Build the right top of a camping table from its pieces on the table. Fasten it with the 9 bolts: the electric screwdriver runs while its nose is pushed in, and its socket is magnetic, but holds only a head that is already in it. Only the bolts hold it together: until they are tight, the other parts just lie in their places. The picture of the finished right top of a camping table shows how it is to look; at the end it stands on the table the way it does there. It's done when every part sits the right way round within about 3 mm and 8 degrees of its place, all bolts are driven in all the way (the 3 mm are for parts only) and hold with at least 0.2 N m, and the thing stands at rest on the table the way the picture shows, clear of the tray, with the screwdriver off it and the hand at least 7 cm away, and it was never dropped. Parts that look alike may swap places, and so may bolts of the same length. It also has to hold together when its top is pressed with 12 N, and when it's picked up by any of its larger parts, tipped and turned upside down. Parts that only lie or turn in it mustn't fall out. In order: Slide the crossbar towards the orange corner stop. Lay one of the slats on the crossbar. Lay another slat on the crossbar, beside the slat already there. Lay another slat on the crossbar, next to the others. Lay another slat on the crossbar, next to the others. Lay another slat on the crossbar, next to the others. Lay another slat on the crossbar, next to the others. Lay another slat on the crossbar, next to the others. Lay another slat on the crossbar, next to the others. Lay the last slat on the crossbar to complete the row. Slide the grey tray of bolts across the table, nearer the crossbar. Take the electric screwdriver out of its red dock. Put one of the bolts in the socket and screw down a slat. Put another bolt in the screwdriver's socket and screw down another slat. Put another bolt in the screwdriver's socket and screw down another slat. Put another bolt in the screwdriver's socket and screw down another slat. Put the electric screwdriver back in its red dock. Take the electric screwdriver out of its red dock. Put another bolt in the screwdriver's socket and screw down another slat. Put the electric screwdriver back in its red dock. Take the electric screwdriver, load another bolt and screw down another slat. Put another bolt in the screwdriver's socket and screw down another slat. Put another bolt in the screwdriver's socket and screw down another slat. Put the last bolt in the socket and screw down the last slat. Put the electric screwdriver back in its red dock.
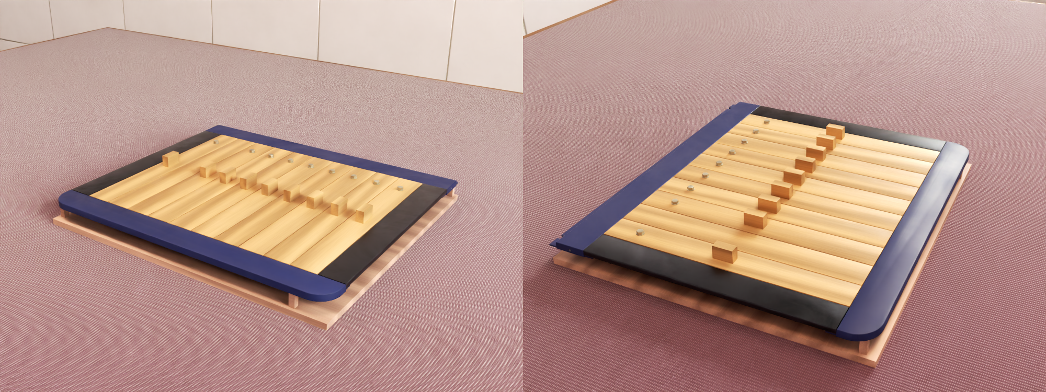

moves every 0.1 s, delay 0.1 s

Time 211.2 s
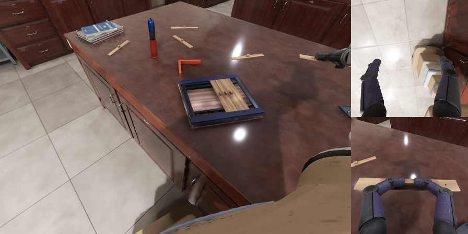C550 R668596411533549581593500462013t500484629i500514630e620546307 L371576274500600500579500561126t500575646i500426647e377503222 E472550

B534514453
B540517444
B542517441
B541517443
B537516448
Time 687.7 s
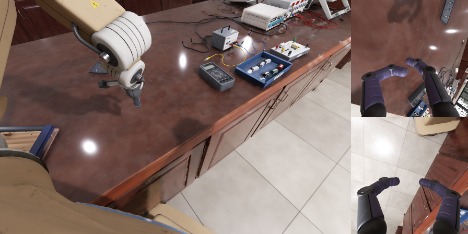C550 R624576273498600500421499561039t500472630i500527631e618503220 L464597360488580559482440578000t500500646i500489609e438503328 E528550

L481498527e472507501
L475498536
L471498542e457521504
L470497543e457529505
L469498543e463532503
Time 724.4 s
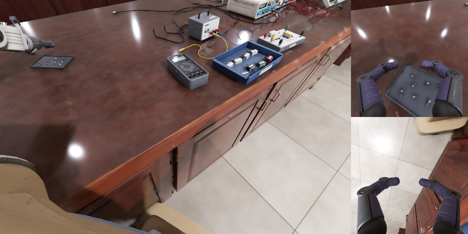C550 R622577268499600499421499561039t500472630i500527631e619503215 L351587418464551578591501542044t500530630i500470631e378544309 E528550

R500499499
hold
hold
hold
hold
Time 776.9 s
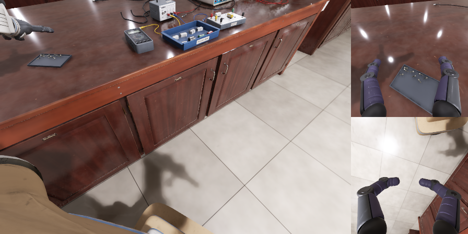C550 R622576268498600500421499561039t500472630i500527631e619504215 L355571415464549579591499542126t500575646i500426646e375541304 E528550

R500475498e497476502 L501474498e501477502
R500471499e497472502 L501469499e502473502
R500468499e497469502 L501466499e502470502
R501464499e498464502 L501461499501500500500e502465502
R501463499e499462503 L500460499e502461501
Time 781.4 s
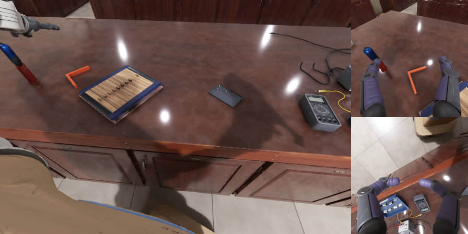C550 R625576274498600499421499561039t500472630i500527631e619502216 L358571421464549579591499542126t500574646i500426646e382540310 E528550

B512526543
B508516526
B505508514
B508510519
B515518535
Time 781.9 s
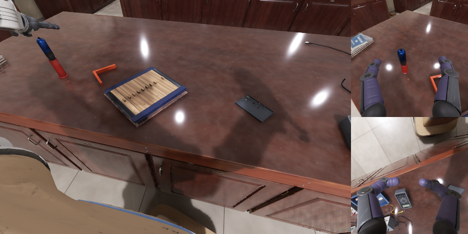C550 R626576274498600500421499561039t500472630i500527631e619503219 L359569420464548580591499542126t500574646i500426646e379540310 E528550

B522525550
B526530559
B527533564
B525530559
B521525548
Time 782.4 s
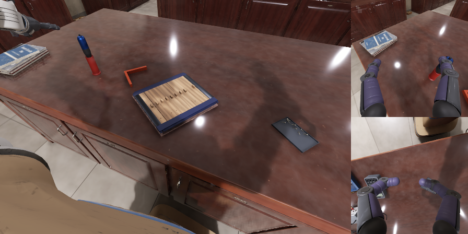C550 R625576274498600499421499561039t500472630i500527631e618502216 L358571421464549579591499542126t500574646i500426646e381540310 E528550

B514517533
hold
hold
hold
hold
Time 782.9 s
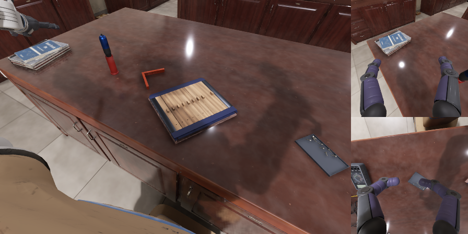C550 R626576274498600500421499561039t500472630i500527631e619503220 L358569420464548580591499542126t500574646i500426646e378540309 E528550

hold
hold
hold
hold
hold
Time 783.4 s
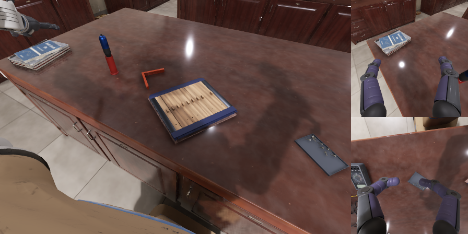C550 R625576274498600499421499561039t500472630i500527631e618503221 L358570421464548580591499542126t500574646i500426646e379540310 E528550

hold
hold
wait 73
L503494501502500499500
L509486506505499497500
L517476513510498494500
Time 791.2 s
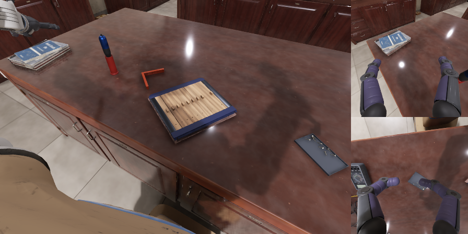C550 R625576274498600499421499561039t500472630i500527631e618503221 L359569422464548580591497542126t500574646i500426646e379540311 E528550

L526466519515496491500
L535457524519496487500
L544448527523496482500
L552441526526496476500e519499520
L560436523530496469500
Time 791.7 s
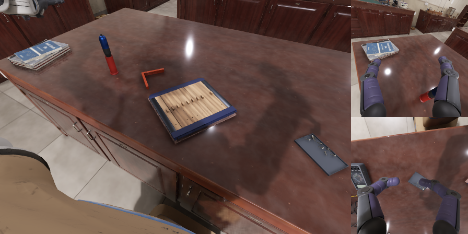C550 R625576274499600499421499561039t500472630i500527631e618503221 L373552432467532589585468543126t500574646i500426646e384538316 E528550

L566435519532497462500
L569434512533498455500e530504524
L569437505533499446500
L563445498532500438500e537511524
Re501497503 L553454491530499429500
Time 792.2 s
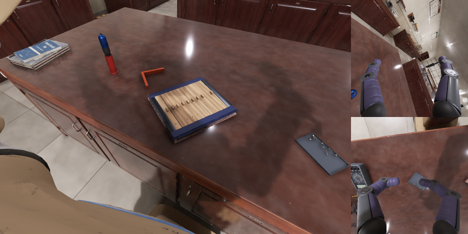C550 R625574274498600500421499561039t500472630i500527631e617502221 L411514442474499596520402505126t500574646i500426646e400538329 E528550

L538470486527498420500e543517521
Re503496503 L523487483523495411500
L511518484517490403500e550524516
L506537483511485396500
L514563484502483396500
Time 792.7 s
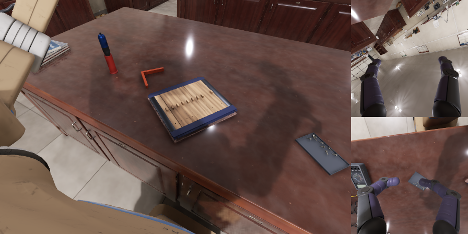C550 R625574274499600500421499561039t500472630i500527631e617502220 L425506436466506594411467469126t500574646i500426646e417546337 E528550

L528563484496483400500
L542550485494486408500
L544522488497490424500
L535493493503493438500e539498497
L520471497511495448500
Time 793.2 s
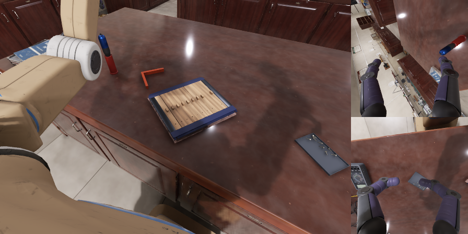C550 R625575274498600499421499561039t500472630i500527631e617502220 L439532429499551586484585450126t500574646i500426646e441553338 E528550

L502461498516494457500e535495494
L488464498516492462500
L478473497515489463500e531495492
L473487496512488465500
L470501495509487466500e529498489
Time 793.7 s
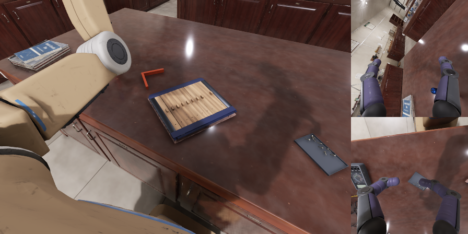C550 R625576274498600499421499561039t500472630i500527631e618502221 L438517428518517597564573476126t500574646i500426646e462551334 E528550

L472512494506487469500
L474523493504487472500
L477530493502487475500
L480534492500488477500
L485535491498489480500e518499490
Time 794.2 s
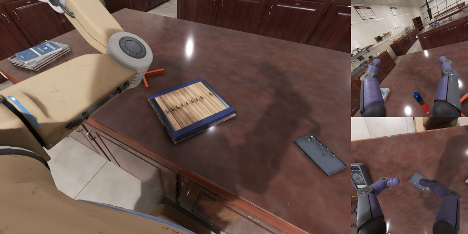C550 R625577274498600499421499561039t500472630i500527631e618503221 L425529425501503600595531498126t500574646i500426646e475550328 E528550

L488536490497490482500
L492532490497491486500e514498491
L495526491498493490500
L497522492498495492500e509498493
L497516494498496494500
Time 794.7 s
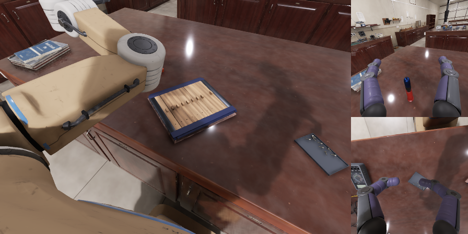C550 R625575274498600500421499561039t500472630i500527631e617502221 L421545421488509599599505512126t500574646i500426646e482549324 E528550

L498509496498497496500
L499504498
hold
L499499499
hold
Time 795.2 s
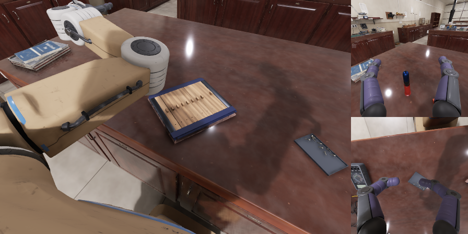C550 R625576274498600500421499561039t500472630i500527631e617502221 L420550420485511598599500515126t500574646i500426646e483549323 E528550

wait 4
L499502499
L499508499t500495500i500505500
L500516499
L499524499t500496500i500504500
L499533499t500498501i500505502e499514498
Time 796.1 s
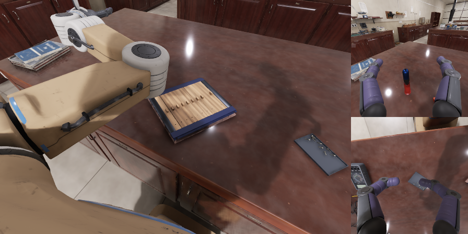C550 R625576274498600500421499561039t500472630i500527631e617502221 L420555420485512598599500515122t500570646i500431647e483551323 E528550

L499540498t500492502i500514503
L499544498t500486503i500522504
L498548498t500488502i500519502
L498549499t500507497i500488497e489525500
L499551499501501500500
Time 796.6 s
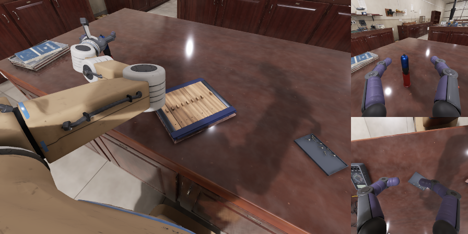C550 R625576274498600500421499561039t500472630i500527631e618502221 L420577419485512598599500515089t500557649i500451650e481561321 E528550

L498549500t500510497
L498543502
L497534507i500498499e483517503
L497526512
L497517518
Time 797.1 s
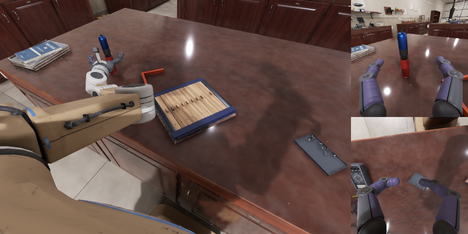C550 R625576274498600500421499561039t500472630i500527631e618502221 L419601423486511598599500515120t500569646i500432647e472575322 E528550

L496509521
L496504521
L497500518
L498498513
L498497508
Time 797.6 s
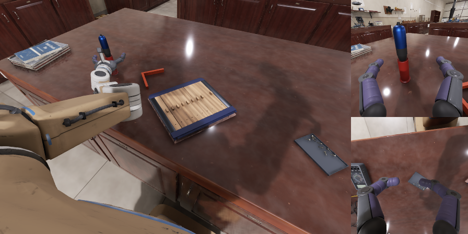C550 R625576274498600500421499561039t500472630i500527631e618502221 L418604433486511598599500514120t500569646i500432646e463576325 E528550

L499498503
hold
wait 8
L499498501
L499498503
L498498508
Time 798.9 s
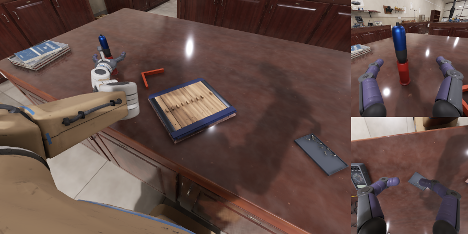C550 R625576274498600500421499561039t500472630i500527631e618502221 L417604435486511598599500514120t500569646i500432646e461576326 E528550

L498498513
L497498516
L497497517
L497497517
L497498517
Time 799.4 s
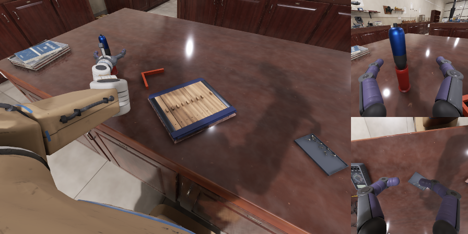C550 R625576274498600500421499561039t500472630i500527631e618502221 L416604443486511598599500515120t500569646i500432646e452575330 E528550

L498498514
L498498508500500500500
L499498503
hold
hold
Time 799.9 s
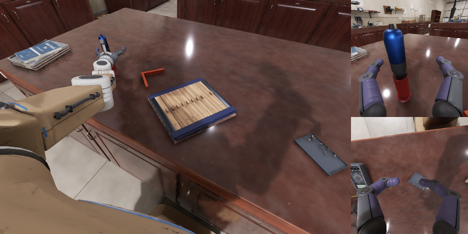C550 R625576274498600500421499561039t500472630i500527631e618502220 L416604449485511598599500515120t500569646i500432646e443574331 E528550

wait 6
Lt500499501
Lt500488505i500506503
Lt500458510i500528508
Lt500431504i500546510
Lt500416485i500548506
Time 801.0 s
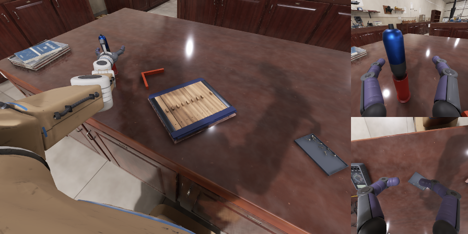C550 R625576274498600500421499561039t500472630i500527631e618502221 L416604449485511598599500515097t500553652i500440650e443574331 E528550

Lt500432475i500539500
Lt500459478i500526499
Lt500462478i500533500
Lt500464478i500541499
Lt500460474i500547499
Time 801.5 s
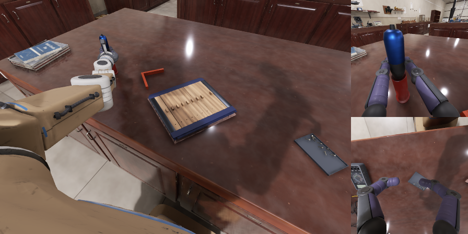C550 R625576274498600499421499561039t500472630i500527631e617502221 L416604449486511598599500514030t500493651i500447655e443574331 E528550

Lt500458471i500551498
Lt500456468i500556497
Lt500454465i500562494
Lt500452463i500567492
Lt500452464i500570490
Lt500451461i500571489
L497497497i500572487
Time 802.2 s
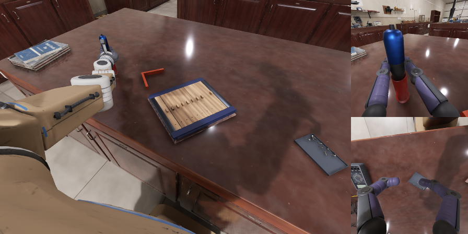C550 R625576274498600500421499561039t500472630i500527631e617502220 L416604449486511598599500514027t500493651i500450656e443574332 E528550

L497496497t500450460
L497492498t500449458i500572486
L497487497t500448457i500571486
L497478497t500447456i500572485
L499469497t500446455i500571485
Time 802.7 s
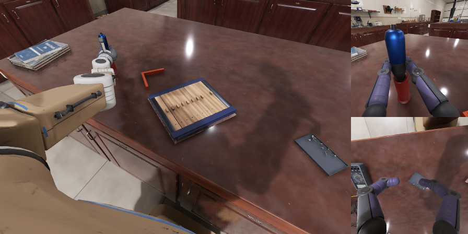C550 R625576274499600499421499561039t500472630i500527631e618502220 L415600448486511598599500515025t500495651i500453656e447572332 E528550

L500465498i500572484
L501463498t500445453e517479505
L500460498t500445454i500573482
L500458498t500445452i500572483
L500461498t500445453i500573482
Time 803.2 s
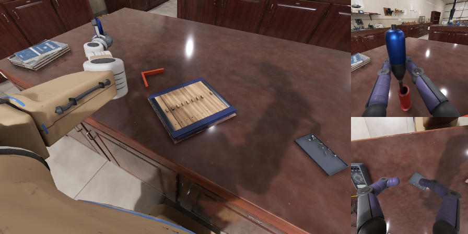C550 R625576274498600499421499561039t500472630i500527631e618502220 L415581448486511598599500514025t500495651i500454656e457562334 E528550

L500466498t500445452i500572482
L501473499t500445453i500573482
L500480499t500445452i500572482
L500488498t500445453
Lt500445452
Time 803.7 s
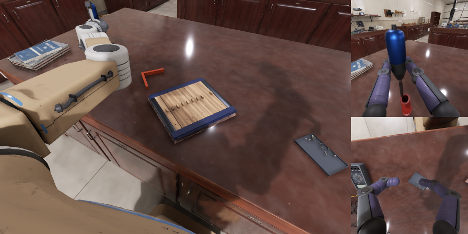C550 R625576274498600499421499561039t500472630i500527631e618502220 L415570448485511598599500515024t500495651i500454656e459556334 E528550

Lt500445453
Lt500445452
Lt500445453
Lt500445452
Lt500445453
Lt500445452
Lt500445453
Lt500445452
Lt500445453i500572482
Lt500445452
Lt500445453
Lt500445452
Lt500445453
Lt500445452
Lt500445453
Lt500445452
Lt500445453
Lt500445452
Lt500445453
Lt500445452
Lt500445453
Lt500445452
Lt500445453
Lt500445452
Lt500445453
Lt500445452
Lt500445453
Lt500445452
Lt500445453
Lt500445452
Lt500445453
Lt500445452
Lt500445453
Lt500445452
Lt500445453
Lt500445452e497509499
Lt500445453e494520497
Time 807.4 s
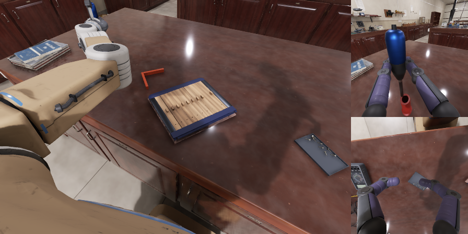C550 R625576274498600499421499561039t500472630i500527631e618502220 L415570448485511598599500515024t500495651i500455656e460556334 E528550

Lt500445452e491528495
Lt500445453e488528495
Lt500445452e485526495
Lt500445453e482524495
Lt500445452e479522495
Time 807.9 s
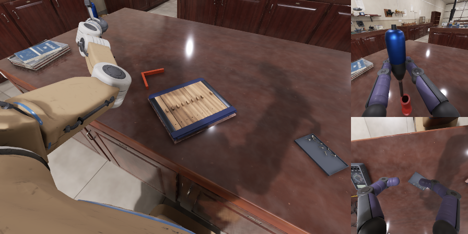C550 R625576274498600500421499561039t500472630i500527631e618502220 L415570448485511598599500515024t500495651i500455656e456569332 E528550

Lt500445453e477520495
Lt500445452e475518496
Lt500445453e474515496
Lt500445452e472511496
Lt500445453e476506497
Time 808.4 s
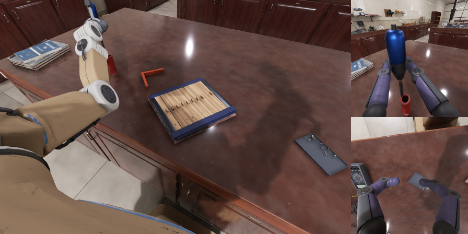C550 R625576274498600499421499561039t500472630i500527631e618502220 L415570448485511598599500515024t500495651i500455656e444579329 E528550

Lt500445452
Lt500445453
Lt500445452
Lt500445453
Lt500445452
Lt500445453
Lt500445452
Lt500445453
Lt500445452
Lt500445453
Lt500445452
Lt500445453
Lt500445452
Lt500445453
Lt500445452
Lt500445453
Lt500445452
Lt500445453
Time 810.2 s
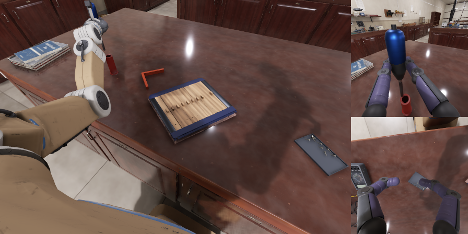C550 R625576274498600499421499561039t500472630i500527631e618502220 L415570448485511598599500515024t500495651i500455656e438582328 E528550

Lt500445452
Lt500445453
Lt500445452
Lt500445453
Lt500445452
Lt500445453
Lt500445452
Lt500445453
Lt500445452
Lt500445453
Lt500445452
Lt500445453
Lt500445452
Lt500445453
Lt500445452
Lt500445453
Lt500445452
Lt500445453
Lt500445452
Lt500445453
Lt500445452
Lt500445453
Lt500445452
Lt500445453
Lt500445452
Lt500445453
Lt500445452
Lt500445453
Lt500445452
Lt500445453
Lt500445452
Lt500445453
Lt500445452
Lt500445453
Lt500445452
Lt500445453
Lt500445452
Lt500445453
Lt500445452
Lt500445453
Lt500445452
Lt500445453
Lt500445452
Lt500445453
Lt500445452
Lt500445453
Lt500445452
Lt500445453
Lt500445452
Lt500445453
Lt500445452
Lt500445453
Lt500445452
Lt500445453
Lt500445452
Lt500445453
Lt500445452
Lt500445453
Lt500445452
Lt500445453
Lt500445452
Lt500445453
Lt500445452
L502496498t500445453
L504495498t500445452
L508492498501501501500t500445453
L511490499502502501500t500445452
L515487498503503501500t500445453
L519485498503504501500t500445452
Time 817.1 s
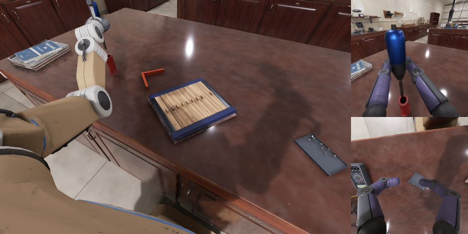C550 R625576274498600499421499561039t500472630i500527631e618502220 L419568448487509599599500513024t500495651i500455656e440582327 E528550

L524483497504505501500t500445453
L529481497504506501500t500445452
L532480496504507501500t500445453
L535479495505508501500t500445452
L536480494505507501500t500445453
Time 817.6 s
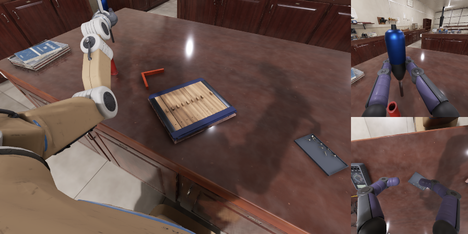C550 R625576274498600499421499561039t500472630i500527631e618502220 L431561448496504600600501504024t500495651i500455656e444582327 E528550

L536482493504507501500t500445452
L537483492504508501500t500445453
L538485491504508501500t500445452
L538486489503508501500t500445453e509502498
L537488489503508501500t500445452
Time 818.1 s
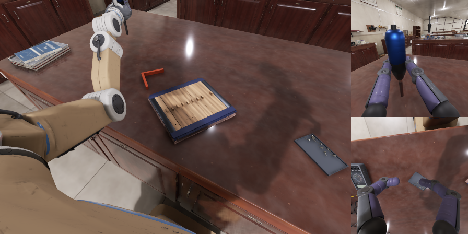C550 R625576274498600499421499561039t500472630i500527631e618502220 L451552445509496599600503491024t500495651i500455656e450582326 E528550

L537489488503509501500t500445453
L537489488503509501500t500445452
L537492486502509501500t500445453
L537493485502509500500t500445452
L538494483501509500500t500445453
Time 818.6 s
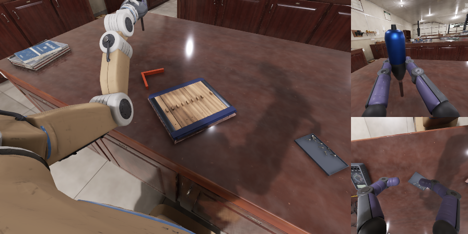C550 R625575274498600500421499561039t500472630i500527631e617502220 L470547439524492597597504476024t500495651i500455656e455584323 E528550

L537494483501508501500t500445452
L537496482501509501500t500445453
L535497481501509500500t500445452
L535499480501509500500t500445453
L535500479501509501500t500445452
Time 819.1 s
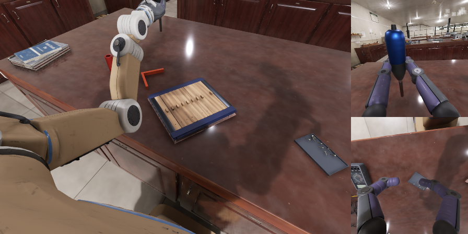C550 R625576274498600499421499561039t500472630i500527631e617502220 L490546430539491592592505461024t500495651i500455656e461586319 E528550

L534501478500509501500t500445453
L531501479500508501500t500445452
L530503479499508501500t500445453
L532503476499509500500t500445452
L530504475499509500500t500445453
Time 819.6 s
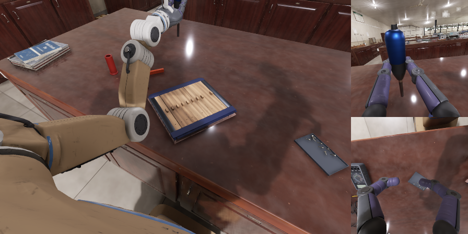C550 R625576274498600500421499561039t500472630i500527631e617502220 L508548419553492585585506448024t500495651i500455656e467588314 E528550

L530506474499509501500t500445452
L529507474499509501500t500445453
L530507473499509501500t500445452
L528508473498509501500t500445453
L527509471498509501500t500445452e500506492
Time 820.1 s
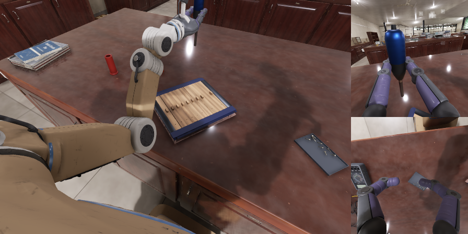C550 R625576274498600500421499561039t500472630i500527631e617502221 L524552406565494576576505435024t500495651i500455656e471591308 E528550

L524509471498509501500t500445453e493508495
L523510470498509501500t500445452
L523510470498509501500t500445453e495507495
L523510469498509501500t500445452e493507496
L521512469497508502500t500445453
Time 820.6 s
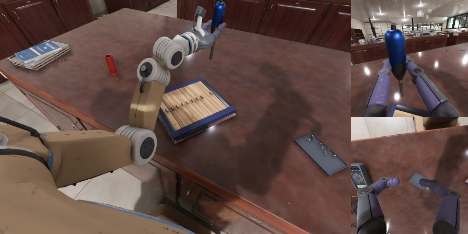C550 R625576274498600500421499561039t500472630i500527631e617502221 L538558391576498565565504424024t500495651i500455656e470595303 E528550

L520512467497509502500t500445452e498506492
L519512466497509501500t500445453e494507496
L517513466496509501500t500445452
L515514467496508502500t500445453
L514512469497508502500t500445452e497504493
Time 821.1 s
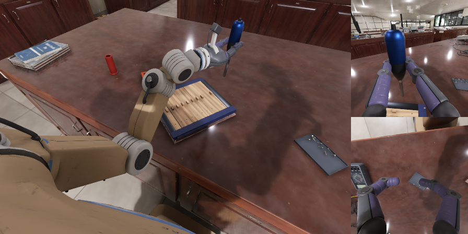C550 R625576274498600500421499561039t500472630i500527631e617502221 L550566372586504551551499414024t500495651i500455656e468600298 E528550

L513511472497507501500t500445453e492504499
L510509476498506501500t500445452
L507508480498505501500t500445453
L506505484498504501500t500445452
L504503488499503501500t500445453
